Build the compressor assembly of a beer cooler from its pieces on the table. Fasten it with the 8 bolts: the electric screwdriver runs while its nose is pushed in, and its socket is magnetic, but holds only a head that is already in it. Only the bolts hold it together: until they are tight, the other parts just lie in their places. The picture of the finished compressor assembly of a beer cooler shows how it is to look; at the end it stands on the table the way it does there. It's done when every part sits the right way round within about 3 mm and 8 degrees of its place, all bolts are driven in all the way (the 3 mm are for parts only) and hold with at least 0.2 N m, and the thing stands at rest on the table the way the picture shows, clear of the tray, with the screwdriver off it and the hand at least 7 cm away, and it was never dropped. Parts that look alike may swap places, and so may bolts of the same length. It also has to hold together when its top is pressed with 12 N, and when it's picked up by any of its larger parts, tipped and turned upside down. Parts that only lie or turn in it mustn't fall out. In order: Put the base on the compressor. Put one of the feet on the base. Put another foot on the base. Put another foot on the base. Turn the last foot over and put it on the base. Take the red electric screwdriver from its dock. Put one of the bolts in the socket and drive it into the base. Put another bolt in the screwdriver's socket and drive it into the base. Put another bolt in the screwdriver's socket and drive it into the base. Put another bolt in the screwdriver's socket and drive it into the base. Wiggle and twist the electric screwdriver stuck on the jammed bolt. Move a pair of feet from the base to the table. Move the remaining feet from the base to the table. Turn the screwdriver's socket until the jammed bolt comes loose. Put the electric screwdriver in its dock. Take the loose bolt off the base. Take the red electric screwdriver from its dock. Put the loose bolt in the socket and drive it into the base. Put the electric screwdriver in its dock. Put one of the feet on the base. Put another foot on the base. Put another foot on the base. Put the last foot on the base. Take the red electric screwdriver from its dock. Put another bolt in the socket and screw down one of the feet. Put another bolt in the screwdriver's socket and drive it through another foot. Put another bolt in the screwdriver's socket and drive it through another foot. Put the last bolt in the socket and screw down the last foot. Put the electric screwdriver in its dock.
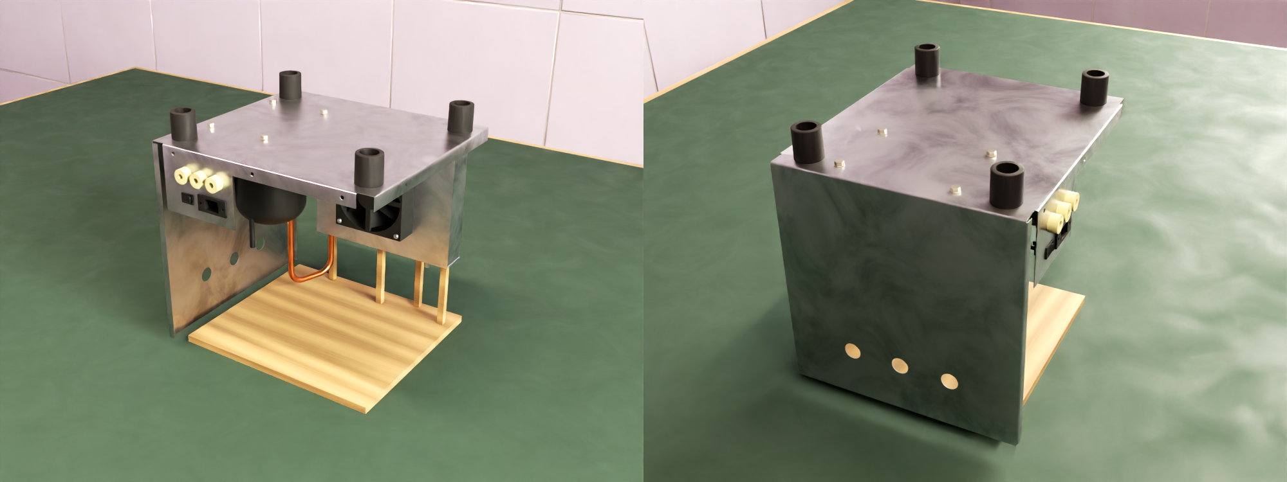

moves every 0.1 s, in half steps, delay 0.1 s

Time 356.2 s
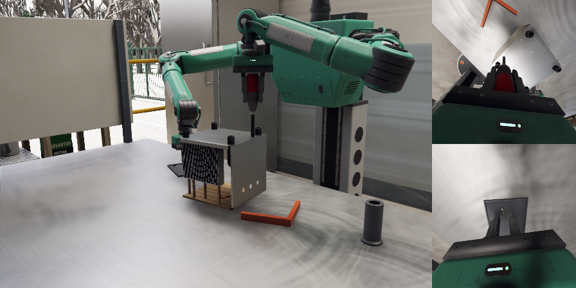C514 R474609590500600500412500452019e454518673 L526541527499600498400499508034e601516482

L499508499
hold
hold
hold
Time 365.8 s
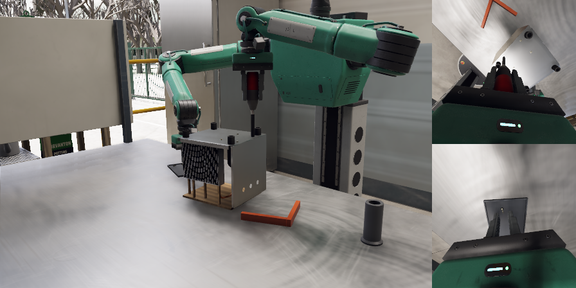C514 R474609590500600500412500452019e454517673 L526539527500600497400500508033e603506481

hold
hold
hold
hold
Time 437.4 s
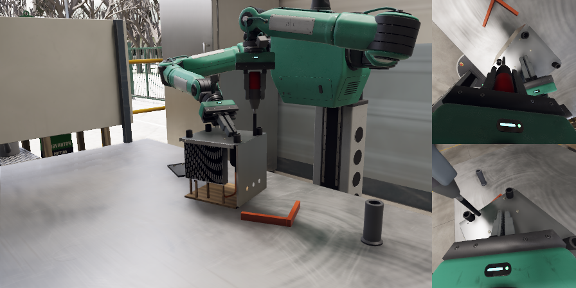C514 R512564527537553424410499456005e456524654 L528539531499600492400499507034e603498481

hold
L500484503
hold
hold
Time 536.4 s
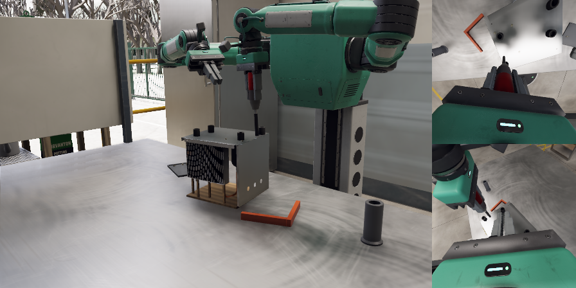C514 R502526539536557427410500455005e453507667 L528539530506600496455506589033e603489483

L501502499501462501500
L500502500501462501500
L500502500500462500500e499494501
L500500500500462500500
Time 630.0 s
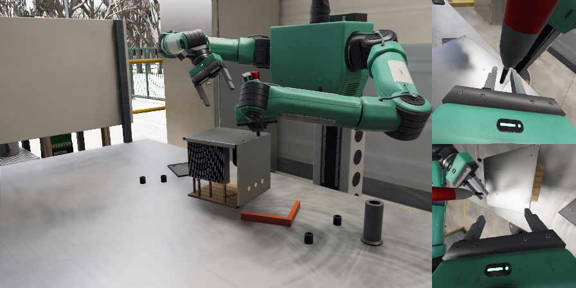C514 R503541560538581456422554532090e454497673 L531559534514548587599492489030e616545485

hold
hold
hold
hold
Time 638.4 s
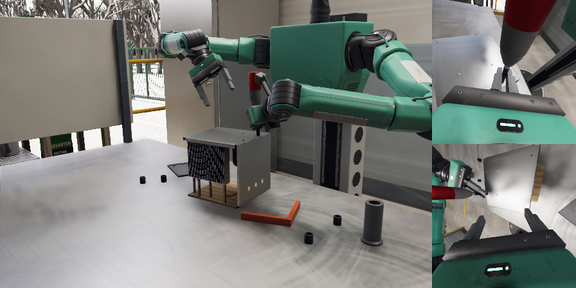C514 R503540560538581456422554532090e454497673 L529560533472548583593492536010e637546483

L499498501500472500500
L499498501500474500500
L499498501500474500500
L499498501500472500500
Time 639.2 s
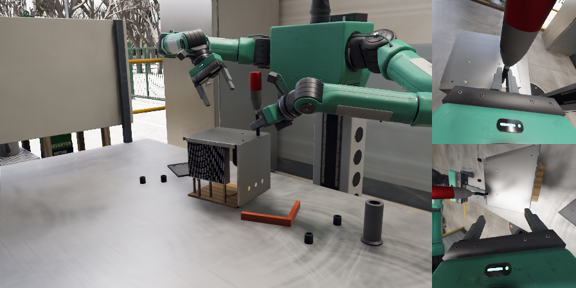C514 R503540560538581456422554532090e454497673 L527559532439548563568492573010e652542483

L497500497500474500500
L499500499500480500500
L500500500500490500500
hold
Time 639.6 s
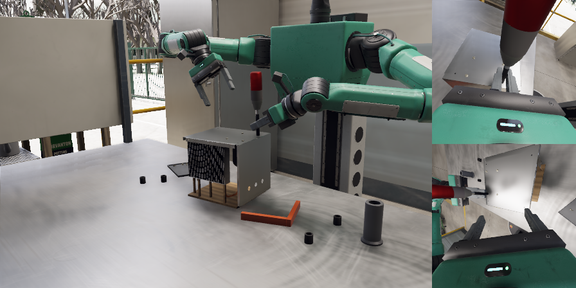C514 R503540560538581456422554532090e454497673 L527559532432547556559491580010e655540483

hold
hold
hold
hold
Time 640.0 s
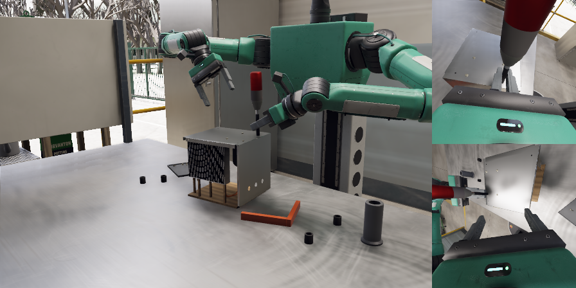C514 R503540560538581456422554532090e454497673 L527559532432547556559491580010e655540483

hold
hold
hold
hold
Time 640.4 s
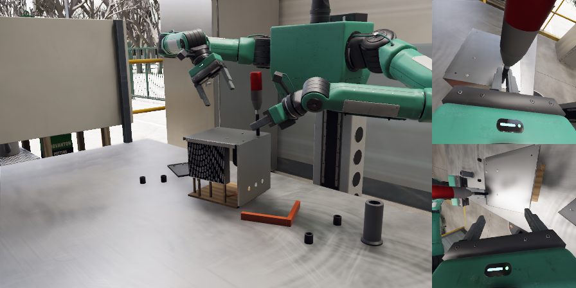C514 R503540560538581456422554532090e454497673 L527559532432547555559492580010e656540483

hold
hold
hold
L500500500
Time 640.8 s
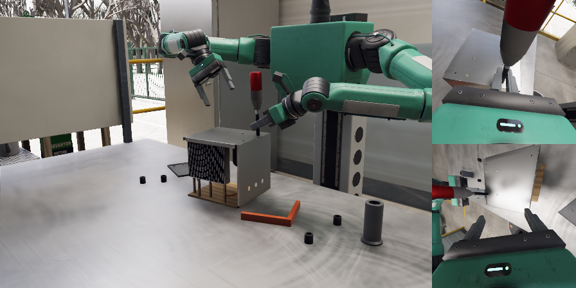C514 R503540560538581456422554532090e454497673 L527559532432547556559491580010e655540483

hold
hold
hold
hold
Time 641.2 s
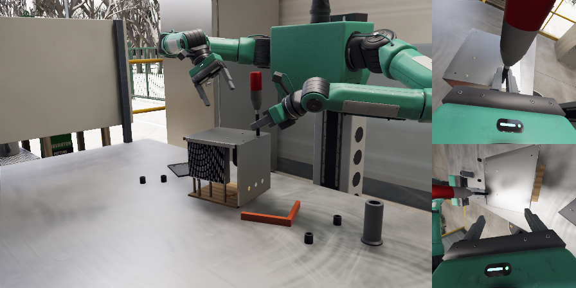C514 R503540560538581456422554532090e454497673 L527559532432547556559491580010e655540483

hold
hold
hold
hold
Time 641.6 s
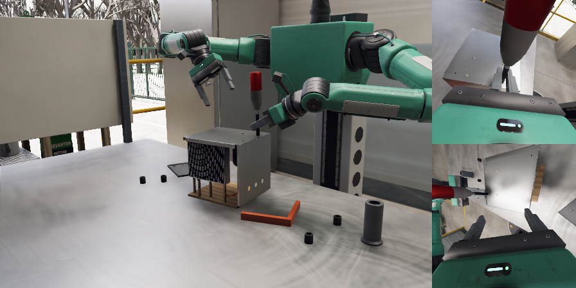C514 R503540560538581456422554532090e454497673 L527559532432547556559491580010e655540483

hold
hold
hold
hold
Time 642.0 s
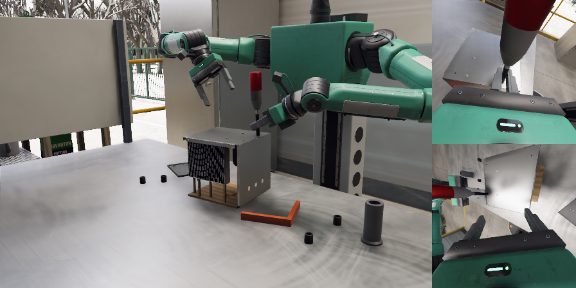C514 R503540560538581456422554532090e454497673 L527559532432547556559491580010e655540483

hold
hold
hold
hold
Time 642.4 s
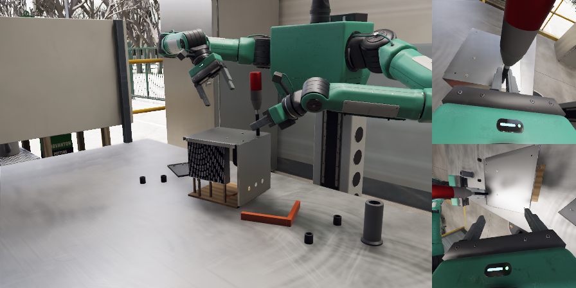C514 R503540560538581456422554532090e454497673 L527560532432547556559491580010e655540483

hold
hold
hold
hold
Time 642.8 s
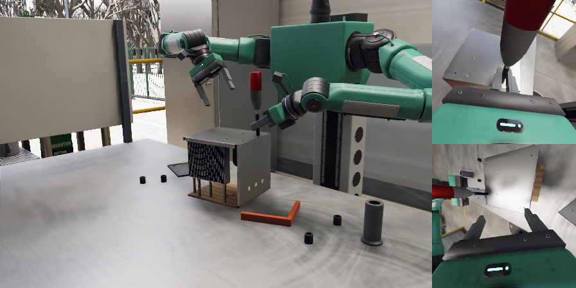C514 R503540560538581456422554532090e454497673 L527560532432547556559491580010e655540483

hold
hold
hold
hold
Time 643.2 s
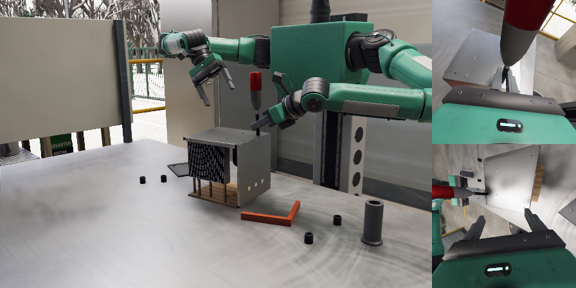C514 R503540560538581456422554532090e454497673 L527560532432547556559491580010e655540483

hold
hold
hold
hold
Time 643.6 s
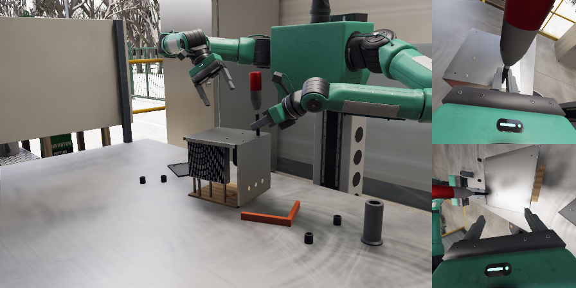C514 R503540560538581456422554532090e454497673 L527560532432547556559491580010e655541483

hold
hold
hold
hold
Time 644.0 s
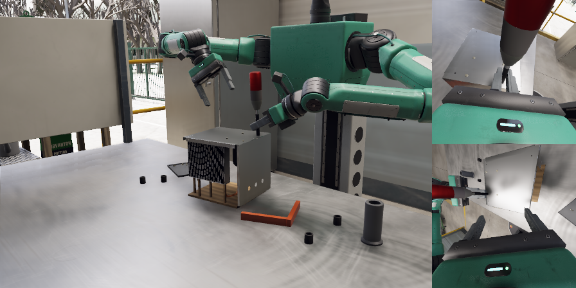C514 R503540560538581456422554532090e454497673 L527560532432547555559491580010e655540483

hold
hold
hold
hold
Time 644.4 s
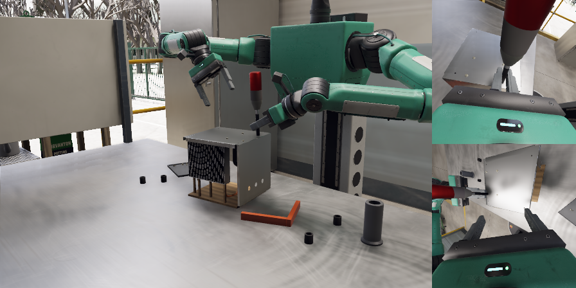C514 R503540560538581456422554532090e454497673 L527560532432547556559491580010e655541483

hold
hold
hold
hold
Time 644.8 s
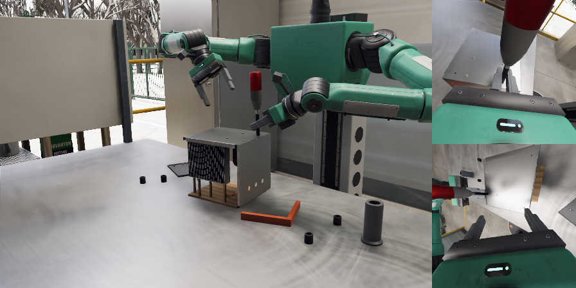C514 R503540560538581456422554532090e454497673 L527560532432547556559491580010e655540483

hold
hold
hold
hold
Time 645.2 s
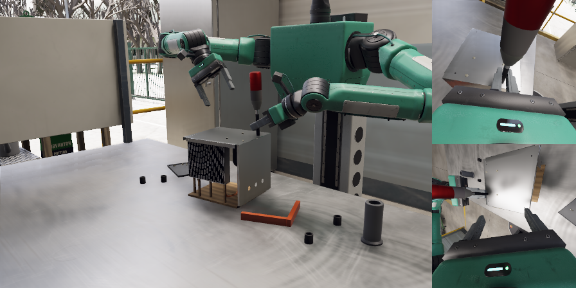C514 R503540560538581456422554532090e454497673 L527560532432547556559491580010e655540483

hold
hold
hold
hold
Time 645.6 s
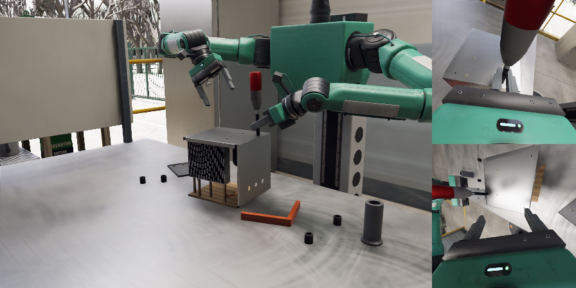C514 R503540560538581456422554532090e454497673 L527560532432547556559491580010e655541483

hold
L501498499497500500500
hold
hold
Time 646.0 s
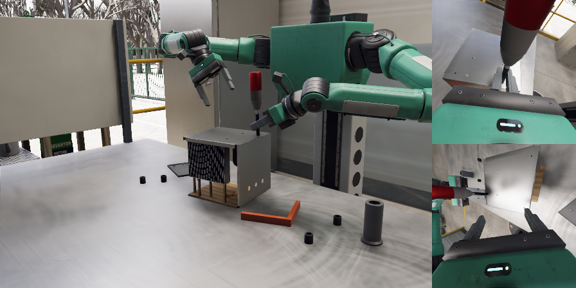C514 R503540560538581456422554532090e454497673 L527560532432548556559491580010e655540483

hold
hold
hold
hold
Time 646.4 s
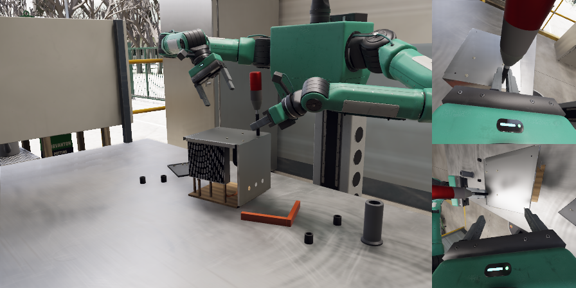C514 R503540560538581456422554532090e454497673 L527560532432548555559492580010e655540483

hold
hold
hold
hold
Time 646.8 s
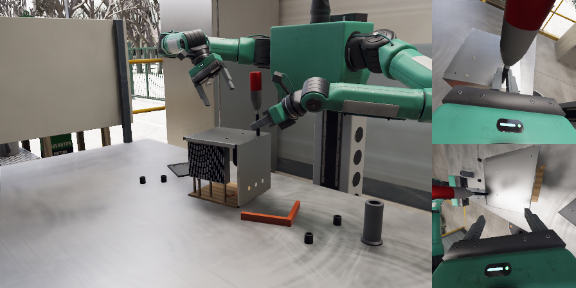C514 R503540560538581456422554532090e454497673 L527560532432548556559491580010e655540483

hold
hold
hold
hold
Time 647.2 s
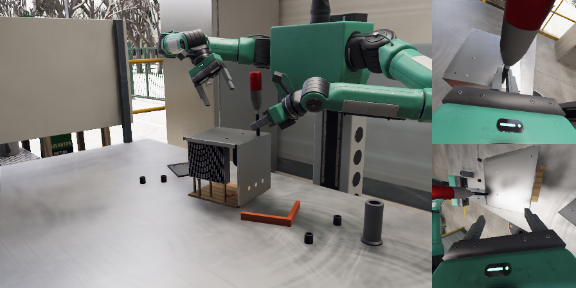C514 R503540560538581456422554532090e454497673 L527560532432548555559492580010e655540483

hold
hold
hold
hold
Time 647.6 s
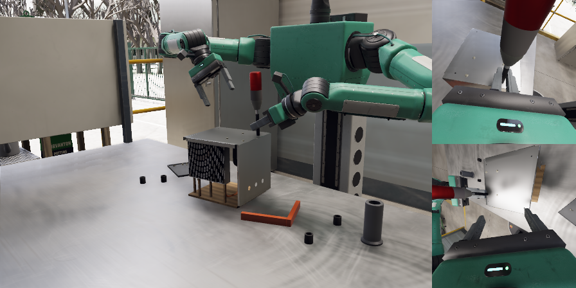C514 R503540560538581456422554532090e454497673 L527560532432548555559492580010e655540483

hold
hold
hold
hold
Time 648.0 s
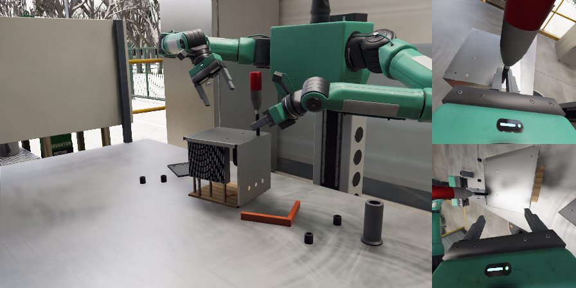C514 R503540560538581456422554532090e454497673 L527560532432548556559491580010e655540483

hold
hold
hold
hold
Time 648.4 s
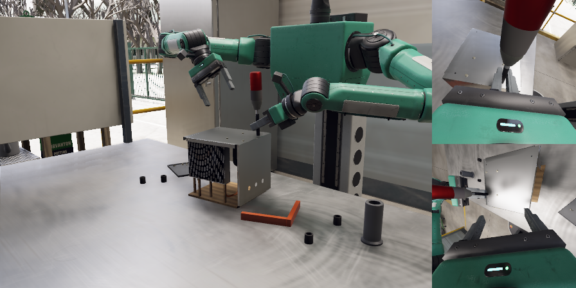C514 R503540560538581456422554532090e454497673 L527560532432548556560491580010e655540483

hold
hold
hold
hold
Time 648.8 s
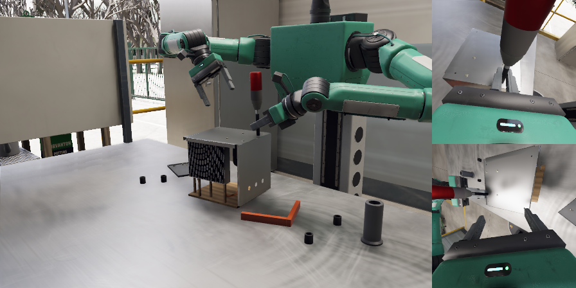C514 R503540560538581456422554532090e454497673 L527560532432548555559492580010e655540483

hold
L499498499499500501514
hold
hold
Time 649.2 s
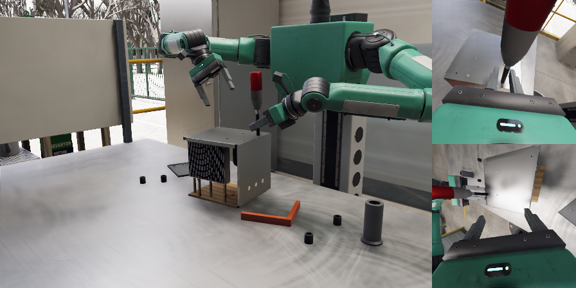C514 R503540560538581456422554532090e454497673 L527560532432548555559492580024e655540483

L503498503500512500500
L505498506500526500500
L505500506501532501500
L504500504500534503500
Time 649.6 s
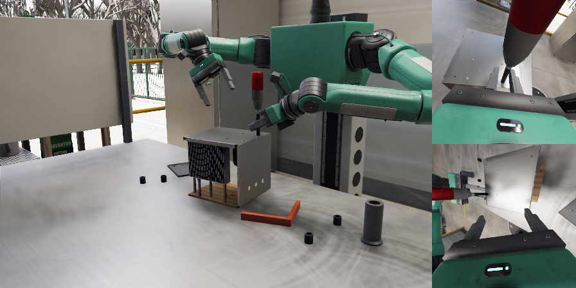C514 R503540560538581456422554532090e454497673 L527560532441547565571492570024e652543483

L504498504500534503500
L505496506503536503500
L505496506503534503500
L504496504500534503500
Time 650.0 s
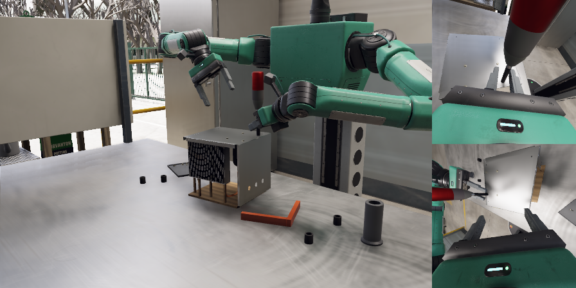C514 R503540560538581456422554532090e454497673 L528560533458545579587493549024e643546483

L504498504500534503500
L505498503501534501500
L505500503501534501500
L504498502500534503500
